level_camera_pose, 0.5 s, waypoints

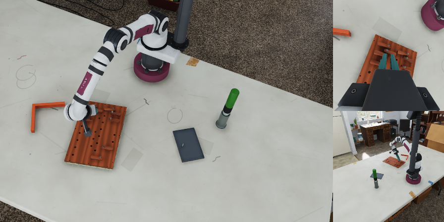R -174 1198 816, 14 80 58, 97 -24 10, 10. Camera 1255, 9 82 57, 99 -11 0
R457800454514580558597476510010

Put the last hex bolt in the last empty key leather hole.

R474796446514583555572454551018
